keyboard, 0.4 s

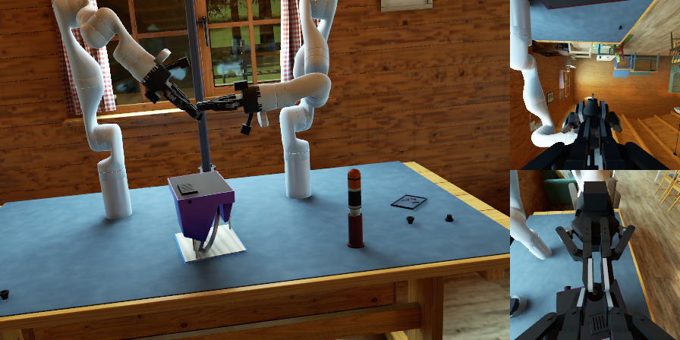R -190 193 1346, 66 75 7, 8 2 -100, 23. L -148 184 1346, -99 4 -11, 11 3 -99, 10. Camera 599, -2 27 96, 100 8 0

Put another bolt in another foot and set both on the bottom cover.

R> d6 f16 s6 x23 L> d30 r4 w3 x1
